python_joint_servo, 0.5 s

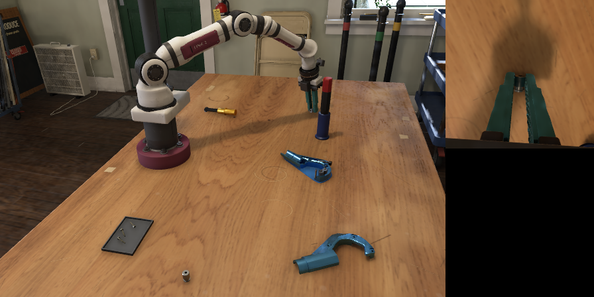R joints -42 66 54 -9 54 145, 434 414 30, 13 20 -97, 86 -50 2, 14. Camera 508 -885 581, -29 82 -49, 95 30 -5
arm.servo_j([-0.735, 1.160, 0.944, -0.163, 0.950, 2.532])
arm.gripper.move(0.014)

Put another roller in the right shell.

arm.servo_j([-0.705, 0.978, 1.281, -0.007, 0.832, 2.110])
arm.gripper.move(0.000)
